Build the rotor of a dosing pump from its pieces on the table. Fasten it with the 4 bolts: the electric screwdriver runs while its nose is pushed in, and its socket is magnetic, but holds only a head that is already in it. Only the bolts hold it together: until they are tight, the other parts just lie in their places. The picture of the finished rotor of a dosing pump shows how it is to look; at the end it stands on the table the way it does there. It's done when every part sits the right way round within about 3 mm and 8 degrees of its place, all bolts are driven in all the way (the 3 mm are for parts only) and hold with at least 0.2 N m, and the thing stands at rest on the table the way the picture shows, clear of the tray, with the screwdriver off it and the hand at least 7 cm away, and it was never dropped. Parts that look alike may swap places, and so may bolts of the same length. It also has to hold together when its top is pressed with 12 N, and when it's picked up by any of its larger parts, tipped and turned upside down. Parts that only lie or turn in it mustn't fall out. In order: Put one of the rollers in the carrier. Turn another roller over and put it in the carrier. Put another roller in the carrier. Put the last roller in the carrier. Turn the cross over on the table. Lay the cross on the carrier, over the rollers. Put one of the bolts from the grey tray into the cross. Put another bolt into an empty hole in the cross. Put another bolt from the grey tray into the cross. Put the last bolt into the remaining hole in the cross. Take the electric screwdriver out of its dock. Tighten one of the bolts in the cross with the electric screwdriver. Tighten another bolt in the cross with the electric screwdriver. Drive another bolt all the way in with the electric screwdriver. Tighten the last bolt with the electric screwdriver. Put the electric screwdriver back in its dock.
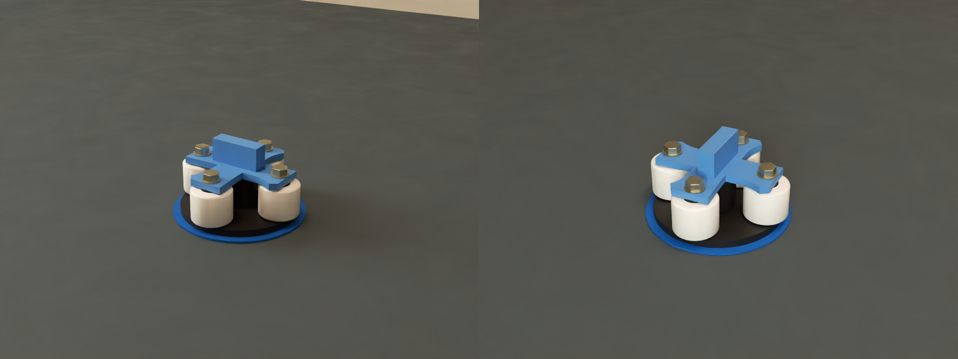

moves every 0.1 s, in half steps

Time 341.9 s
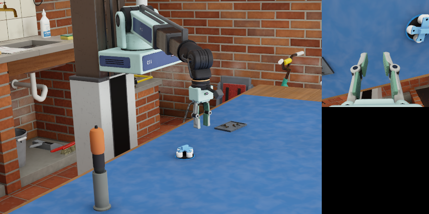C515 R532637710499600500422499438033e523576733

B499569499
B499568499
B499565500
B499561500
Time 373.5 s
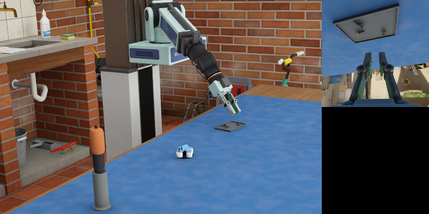C515 R568641758544575451577496563015e534589806

R528520541478480502500
R514522519
hold
R502506502500498500500
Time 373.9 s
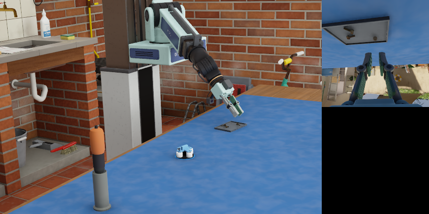C515 R570644762547572449573501568015e535593813

hold
hold
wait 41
R500510500
R502532502
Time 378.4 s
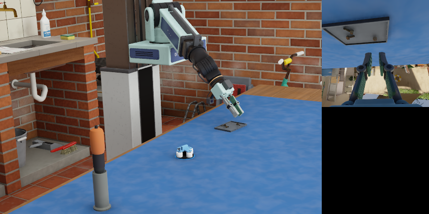C515 R570644762547572449573501568015e535593813

R502548502500502498500
R502550502
R500538502
R500520500
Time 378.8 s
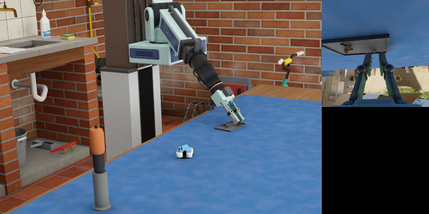C515 R571652763547571448574500568015e536600813

hold
hold
hold
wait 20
R498498500
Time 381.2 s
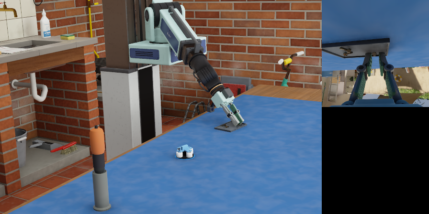C515 R571653763547572449574500568015e536600813

R498498500500500500485
hold
hold
hold
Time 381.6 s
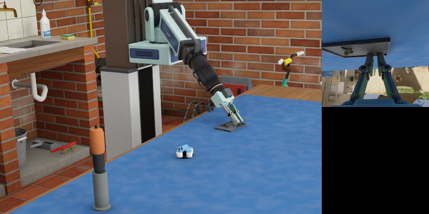C515 R570652762547572449574500568008e535600813

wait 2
R500490500
R498468498
R493452489504500504500
R482450472509498509500
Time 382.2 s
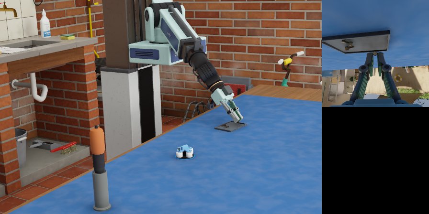C515 R570648762547572449574500568008e535597812

R470464449517498516500
R457480424526496520500
R444492405532496527500
R434496390537496531500
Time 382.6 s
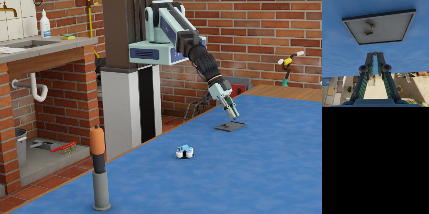C515 R564644751539583460572499569008e534589797

R430498385539498534500
R430496383539498534500
R430498383539496534500
R432500383539496534500
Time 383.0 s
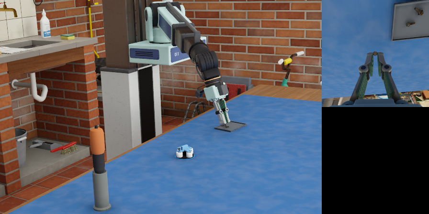C515 R553643732523595480571498570008e534583767

R432500383539496534500
R434500384539496534500
R434496384539494534500
R432498383539494534500
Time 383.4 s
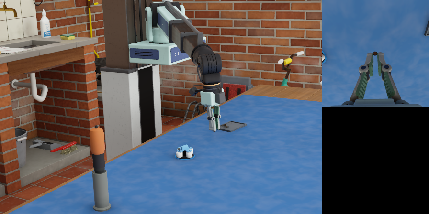C515 R542643712503600502570496571008e535582735

R432498383539496536500
R432496381539496536500
R433494379539496534500
R433494377539496534500
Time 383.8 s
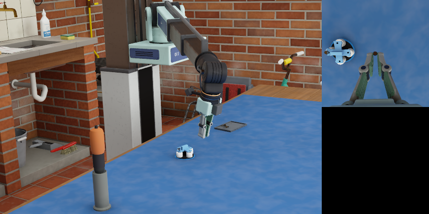C515 R531642692483595524569494572008e536584702

R440498388535496529500
R452502409530496527500
R466512437522498520500
R479526462513498513500
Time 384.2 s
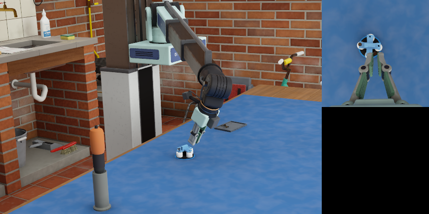C515 R522642675468585541569492572008e537590676

R490534479
hold
R498512498502500500500
hold
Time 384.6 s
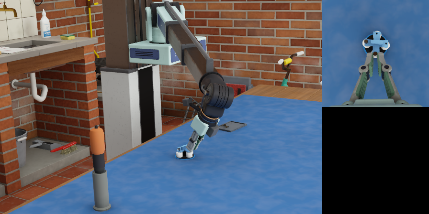C515 R521647673465583543569492572008e537595672

hold
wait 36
R502502502
R502502504
R501504506
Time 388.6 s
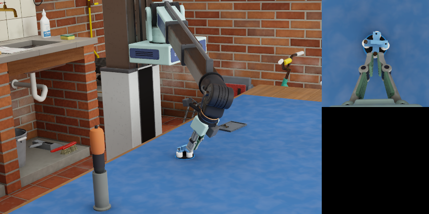C515 R521647673465583543569491572008e537595672

hold
R502504502
R502504500
R502506500
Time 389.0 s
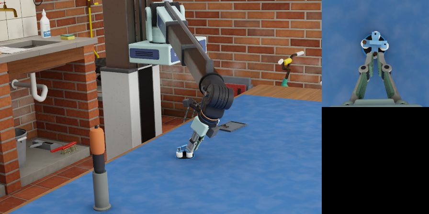C515 R521647674465583543569491572008e537596673

hold
R500504500
R498504500
R498504498
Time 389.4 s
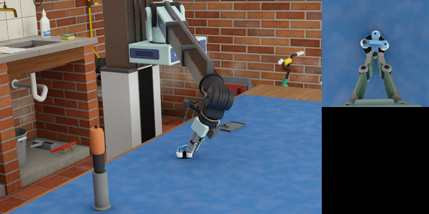C515 R521648674465583543569491572008e537596673

R498506498
hold
R498506500
hold
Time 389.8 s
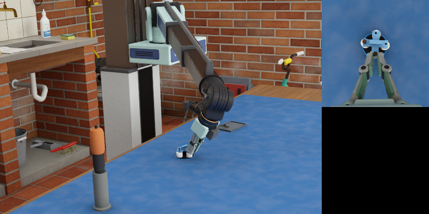C515 R521649673465583544569491572008e537597673

hold
hold
hold
hold
hold
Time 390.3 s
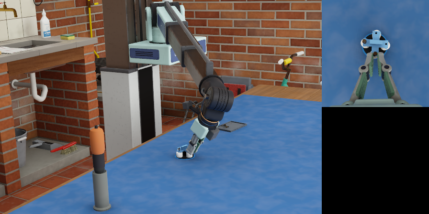C515 R521649673465583543569491572008e537597673

hold
hold
hold
hold
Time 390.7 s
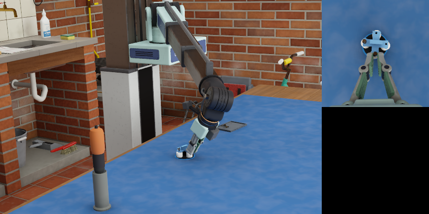C515 R521649673465583543569491572008e537597673

hold
hold
hold
hold
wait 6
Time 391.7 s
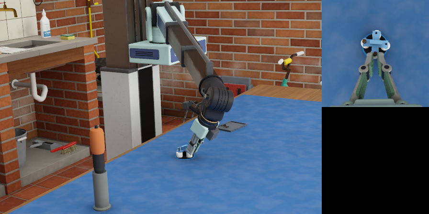C515 R521649673465583543569491572008e537597673

hold
hold
hold
hold
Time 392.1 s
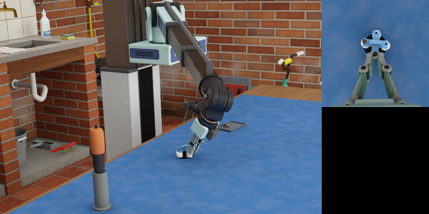C515 R521649673465583543569491572008e537597673

R500502500
hold
hold
hold
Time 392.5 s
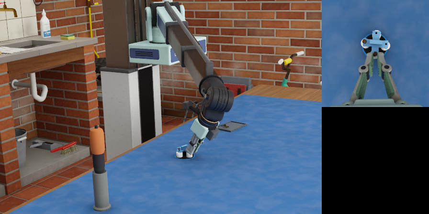C515 R521649673465583544569491572008e537597673

hold
hold
hold
hold
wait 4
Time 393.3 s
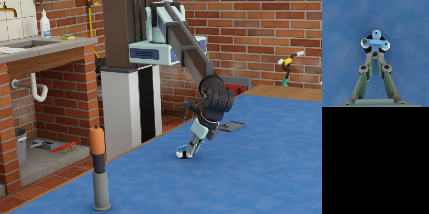C515 R521649673465583544569491572008e537597673

hold
hold
hold
hold
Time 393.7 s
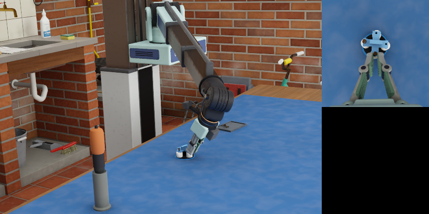C515 R521649673465583544569491572008e537597673

hold
hold
hold
hold
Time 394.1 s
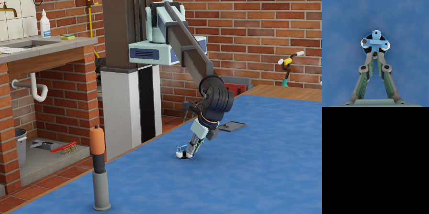C515 R521649673465583544569491572008e537597673

hold
hold
hold
hold
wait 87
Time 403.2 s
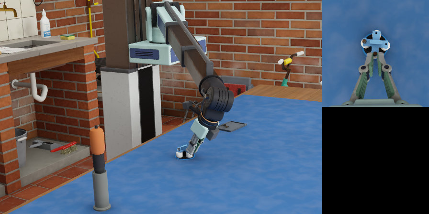C515 R521649673465583544569491572008e537597673

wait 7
R500502498
hold
hold
hold
hold
hold
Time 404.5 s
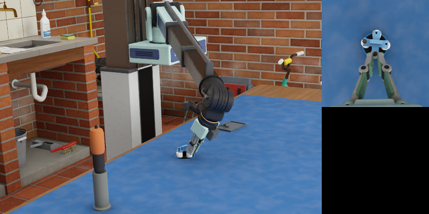C515 R521649673465583544569491572008e537598672

hold
hold
hold
hold
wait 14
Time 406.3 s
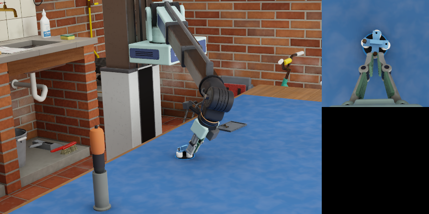C515 R521649673465583544569491572008e537598672

hold
hold
hold
hold
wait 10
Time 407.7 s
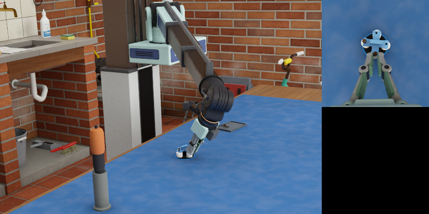C515 R521649673465583544569491572008e537598672

hold
hold
hold
hold
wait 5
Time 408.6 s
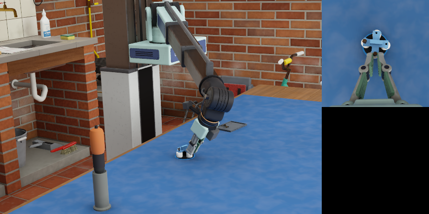C515 R521649673465583544569491572008e537598672

hold
hold
hold
hold
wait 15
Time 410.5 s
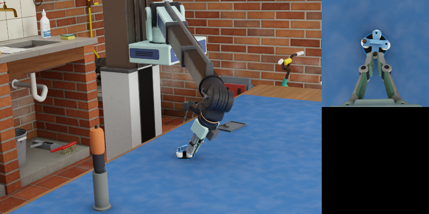C515 R521649673465583544569491572008e537598672

hold
hold
hold
hold
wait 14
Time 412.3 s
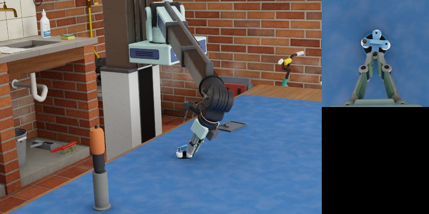C515 R521649673465583544569491572008e537598672

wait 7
R500500500500500500515
R500500498500500500504
hold
hold
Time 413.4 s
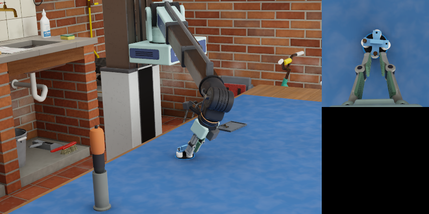C515 R521649673465583544569491572011e537598672

hold
hold
R500494498
R505474492
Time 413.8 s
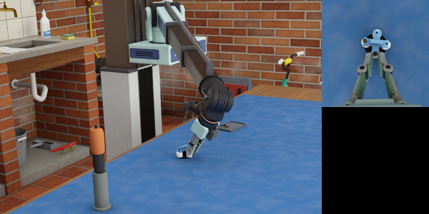C515 R521649673465583544569491572012e537597672

R511454489498498498500
R514446495498496496500
R517450514499490488500
R524468542500480476500
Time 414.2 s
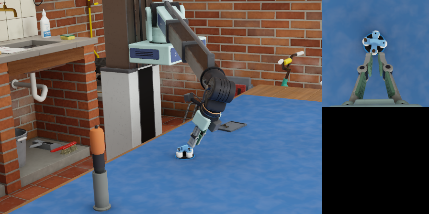C515 R523641672466584542567490573012e538590672

R534482571499468464505
R545494598499458450500
R554498615497450442500
R557502622496446435500
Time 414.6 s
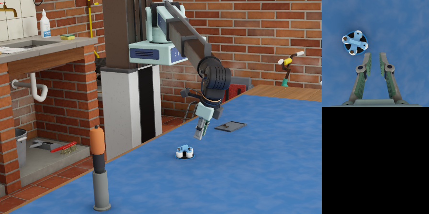C515 R529639687480591537545475586017e537584690

R559502624496444435497
R559504626496444433500
R561504626498444434500
R559504630498444434500
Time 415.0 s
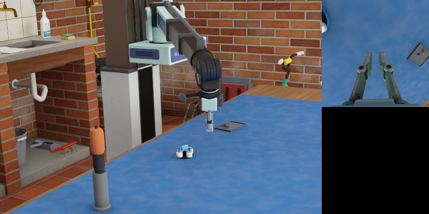C515 R538640708504594533504467594014e532582714

R559502630498444434500
R559502630498444434500
R561502630498444434500
R559504630498444434500
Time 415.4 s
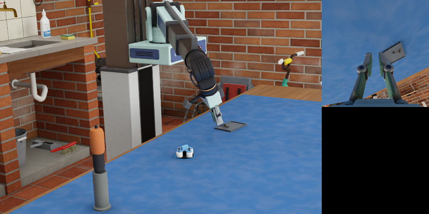C515 R548640730528588538461475589014e528585733

R553504627498446436500
R546504615499452442500
R538506594498460452500
R526514563499472468500
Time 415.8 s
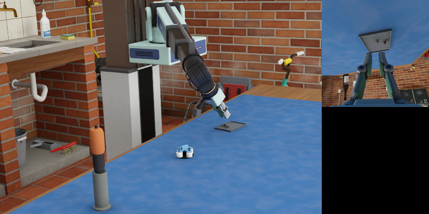C515 R556641750544576548432494573014e527592747

R517522536500482480500
R509520515
hold
hold
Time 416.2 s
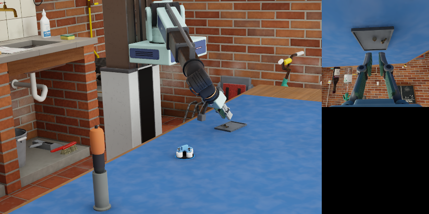C515 R558644755547572551426500567014e527596749

hold
hold
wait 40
R500510500
R500532500500498500500
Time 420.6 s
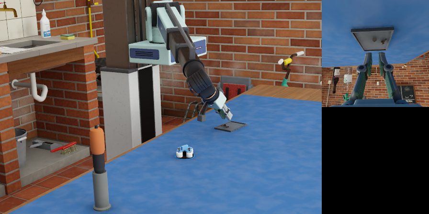C515 R558645755547572551426500567014e527597749

R500546500
R500548500
R500534500
hold
